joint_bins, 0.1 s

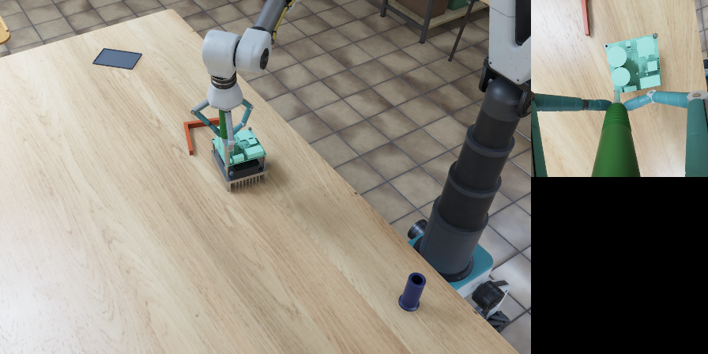R joints 67 51 -80 89 75 -84 -90, 597 -347 165, -3 -2 -100, -63 77 0, 21, tips 0 -19 165, 13 6 164, -16 7 166. Torso joints 487. Base. Camera 1096 591 1141, -38 -58 -72, -84 54 1

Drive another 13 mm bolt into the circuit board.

128 128 128 128 128 128 128 9 128 128 128 128 128 128 128 128 128 128 128 128 128
